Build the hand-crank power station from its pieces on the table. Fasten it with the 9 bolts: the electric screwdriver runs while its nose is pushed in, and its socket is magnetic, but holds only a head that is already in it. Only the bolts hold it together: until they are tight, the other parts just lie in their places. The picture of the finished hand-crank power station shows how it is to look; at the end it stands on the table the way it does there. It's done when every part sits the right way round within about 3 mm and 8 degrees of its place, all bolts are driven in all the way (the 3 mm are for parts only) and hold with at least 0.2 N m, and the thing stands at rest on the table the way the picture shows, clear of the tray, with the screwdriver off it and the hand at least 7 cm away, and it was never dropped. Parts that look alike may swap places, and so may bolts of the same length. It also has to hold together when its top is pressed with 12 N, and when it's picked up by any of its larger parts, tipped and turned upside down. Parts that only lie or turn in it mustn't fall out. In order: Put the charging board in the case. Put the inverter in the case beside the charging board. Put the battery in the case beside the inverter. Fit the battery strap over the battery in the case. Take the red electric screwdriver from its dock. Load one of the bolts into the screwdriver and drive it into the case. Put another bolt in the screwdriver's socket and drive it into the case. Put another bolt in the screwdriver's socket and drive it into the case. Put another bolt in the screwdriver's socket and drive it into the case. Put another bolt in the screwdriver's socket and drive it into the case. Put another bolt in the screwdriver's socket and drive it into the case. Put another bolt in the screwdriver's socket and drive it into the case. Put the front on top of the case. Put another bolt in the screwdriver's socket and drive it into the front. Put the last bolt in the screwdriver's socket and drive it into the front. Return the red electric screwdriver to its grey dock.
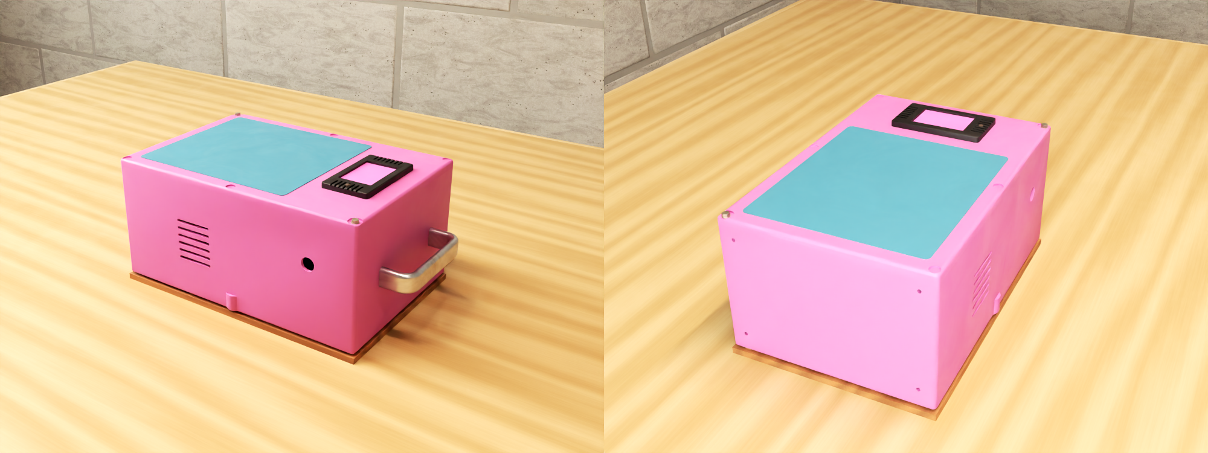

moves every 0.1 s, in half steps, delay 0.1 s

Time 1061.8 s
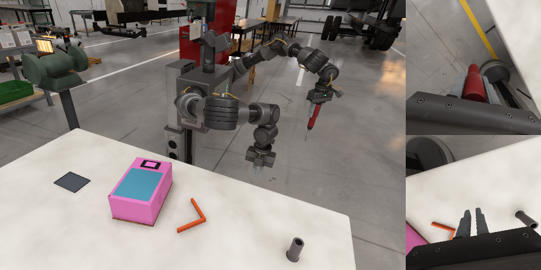C532 R570662432501600500590500457012e522572401 L648620500501600499405500469034e608547556

B544500496
B536500497
R495498503 L495496503 B526500498
B516500499
R498496506 L495494509 B506500499
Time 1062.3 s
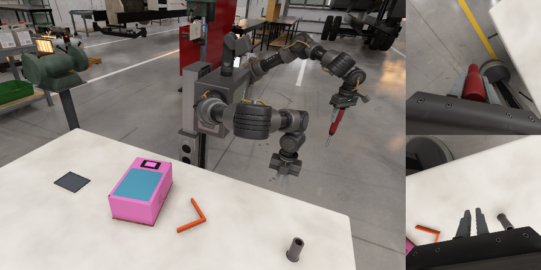C532 R590662422500600500590500456012e541572391 L668620489500600499405500470034e628547545

R497496503 L495494505 B500500495
R490496499 L491494495 B499500488
R478498490500504500500 L487496478500504500500 B499500479
R471502484500506500500 L485498465500506500500 B500500470
R467502483500508500500 L482498460500508500500 B500500463
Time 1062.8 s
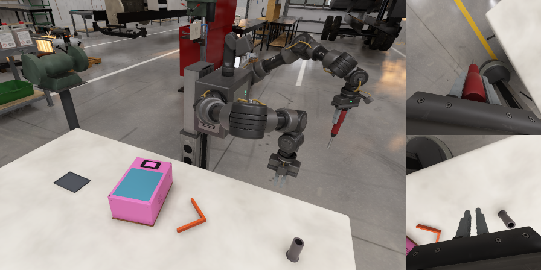C532 R585661419500600500588500452012e535572389 L666620482500600499403500474034e629547540

R464500486500508500500 L481496464501508498500 B500500455
R465498490500508500500 L478496467501506498500 B500500448
R467498493500506500500 L477496471500506500500 B500500442
R469500493500506500500 L478498473500506500500 B500500437
R472500494500506500500 L482498476500506500500 B500500432
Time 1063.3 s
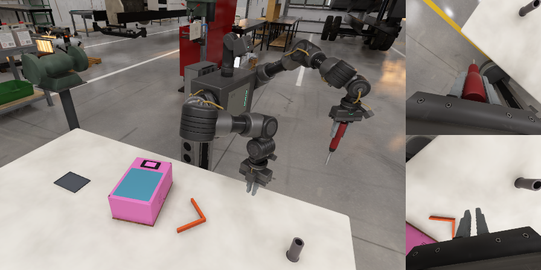C532 R553661408501600500573499432012e498574389 L648620449500600499400500498034e620550513

R476498497500506500500 L483498481500506500500 B500500427
R477498500500504500500 L481496484498504499500 B500500425
R481498503500504500500 L482496489498504499500 B500500420
R484500504 L486496492 B500500420
R489500503500502500500 L489498495500502500500 B500500419
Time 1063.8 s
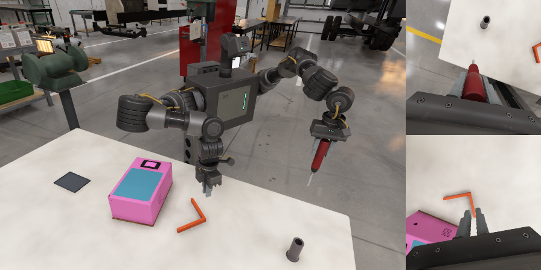C532 R509661406501600500547500412012e450576405 L611620415500600499405500531034e603553486

B500500420
R499498504 B500500419
R501498502 B500500422
R504498501 L505496505 B500500424
R507498498500498500500 L509496505 B500500428
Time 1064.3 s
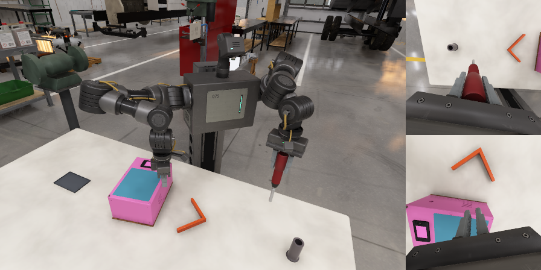C532 R467661419501600500517500401012e411576436 L568620394500600499419500559034e581553465

R512500495 L515496504500498500500 B500500433
R517500492500496500500 L522498504500496500500 B500500437
R520498489500496500500 L526498505500494500500 B500500443
R521498485500494500500 L528498504500494500500 B500500451
R523498484499494502500 L532496503500494500500 B500500458
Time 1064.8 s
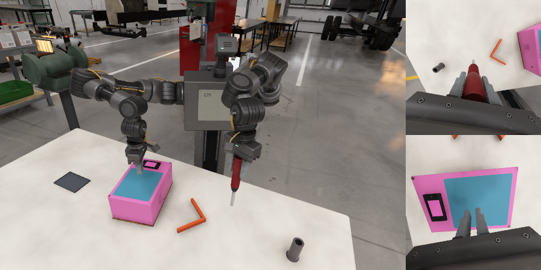C532 R441661435501600500494500400012e391575465 L533620389500600499435501576034e563552453

R526500482499494502500e525486476 L537498502500494500500 B500500464
R526500480500494500500 L539498501499494502500 B500500472
R527498478500492500500 L539496501499494502500 B500500481
R527498476500492500500 L542496499500492500500 B500500489
R528498475500492500500 L544498500500492500500
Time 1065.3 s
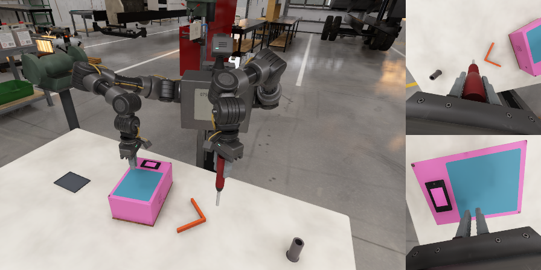C532 R434661441500600500488500401012e388573476 L523620389499600499440500580034e561549448

R525500478500494500500 L539498501502494501500
R521500485500496500500 L529498502502496501500
R513500491498496499500 L518498503500496500500
hold
R500498500
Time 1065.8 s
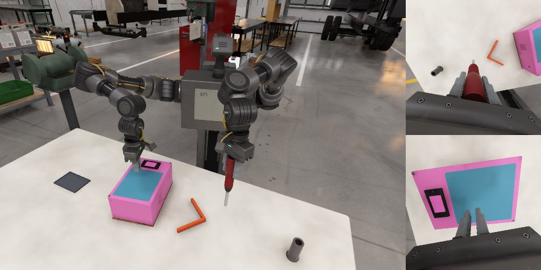C532 R439661437500600500492500400012e392572471 L531620389499600499437500577034e568546446

hold
hold
hold
R499500502
R499500502
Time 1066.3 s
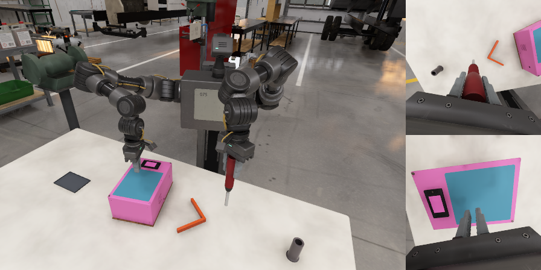C532 R439661437501600499493499400012e392572471 L531620389499600499436500577034e569546446

hold
hold
hold
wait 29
L510500501
L521504498
